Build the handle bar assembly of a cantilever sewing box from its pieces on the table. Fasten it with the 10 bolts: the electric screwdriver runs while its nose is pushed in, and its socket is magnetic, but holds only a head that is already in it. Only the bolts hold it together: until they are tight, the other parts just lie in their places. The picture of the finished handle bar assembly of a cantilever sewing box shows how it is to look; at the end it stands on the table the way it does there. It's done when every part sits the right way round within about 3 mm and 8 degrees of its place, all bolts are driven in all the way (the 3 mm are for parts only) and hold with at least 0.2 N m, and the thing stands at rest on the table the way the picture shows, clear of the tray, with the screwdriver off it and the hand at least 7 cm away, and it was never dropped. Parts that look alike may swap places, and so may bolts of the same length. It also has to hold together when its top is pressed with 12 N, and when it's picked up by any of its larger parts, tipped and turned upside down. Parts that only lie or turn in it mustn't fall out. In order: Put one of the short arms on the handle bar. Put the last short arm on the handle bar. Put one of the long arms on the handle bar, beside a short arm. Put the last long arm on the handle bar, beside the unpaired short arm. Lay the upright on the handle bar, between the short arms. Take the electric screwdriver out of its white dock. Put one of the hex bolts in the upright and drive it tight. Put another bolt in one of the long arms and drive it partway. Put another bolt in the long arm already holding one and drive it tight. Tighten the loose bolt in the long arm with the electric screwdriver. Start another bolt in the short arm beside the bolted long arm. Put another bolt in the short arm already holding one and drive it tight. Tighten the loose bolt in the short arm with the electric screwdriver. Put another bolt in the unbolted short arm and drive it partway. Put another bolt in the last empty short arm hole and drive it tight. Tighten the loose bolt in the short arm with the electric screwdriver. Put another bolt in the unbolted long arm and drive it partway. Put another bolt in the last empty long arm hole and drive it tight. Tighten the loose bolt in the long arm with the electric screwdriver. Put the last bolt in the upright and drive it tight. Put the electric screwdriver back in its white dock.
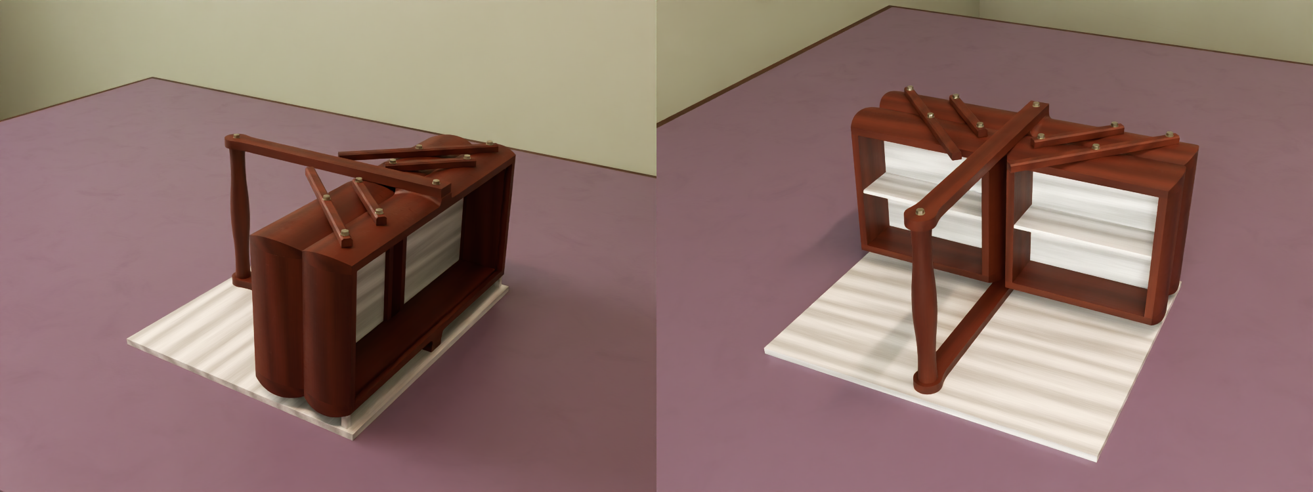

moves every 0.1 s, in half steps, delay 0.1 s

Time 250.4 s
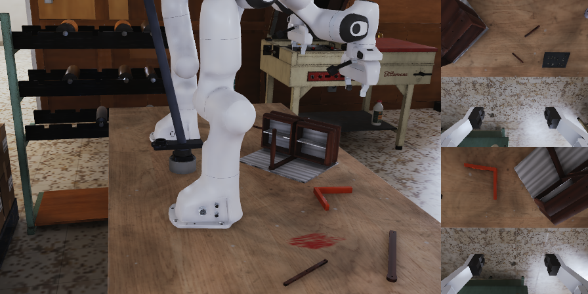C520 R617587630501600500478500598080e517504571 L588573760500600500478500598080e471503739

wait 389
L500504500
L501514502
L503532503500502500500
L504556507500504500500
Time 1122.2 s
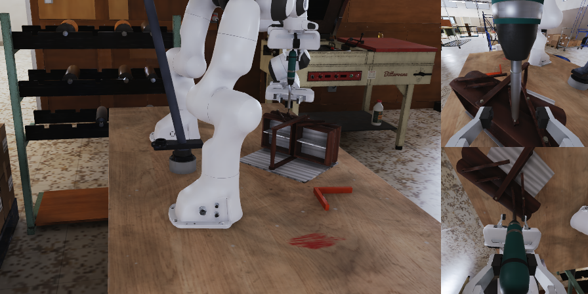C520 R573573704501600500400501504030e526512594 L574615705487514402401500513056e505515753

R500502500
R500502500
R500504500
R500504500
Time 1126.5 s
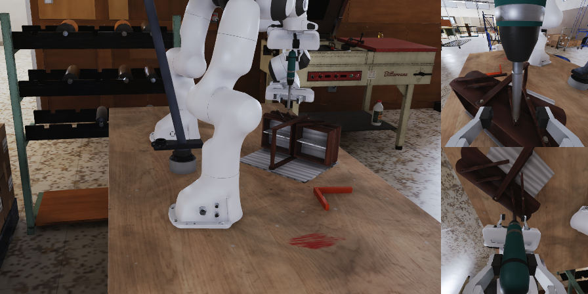C520 R573574704501600500400501504030e526512594 L574615705487514402401500513056e505515753

R500504498
R500506498
hold
hold
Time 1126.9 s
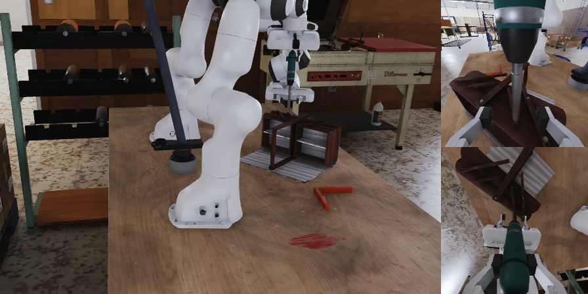C520 R573574704501600500400501504030e526512593 L574615705487514402401500513056e505515753

R500504500
hold
hold
hold
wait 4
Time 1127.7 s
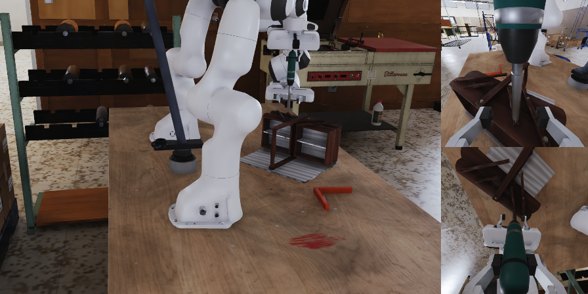C520 R573574704501600500400501504030e526512594 L574615705487514402401500513056e505515753

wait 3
R500502500
R500498500
R500494500
hold
R500496500
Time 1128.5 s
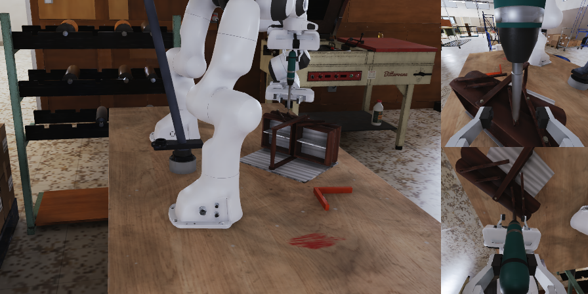C520 R573574704501600500400501504030e526512594 L574615705487514402401500513056e505515753

hold
hold
hold
hold
hold
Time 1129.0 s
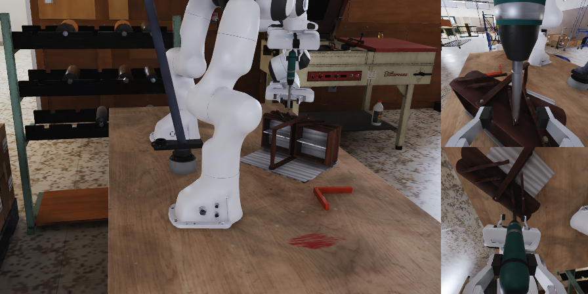C520 R573573704501600500400501504030e526512594 L574615705487514402401500513056e505515753

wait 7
R502498500
R504498501
hold
R500500500
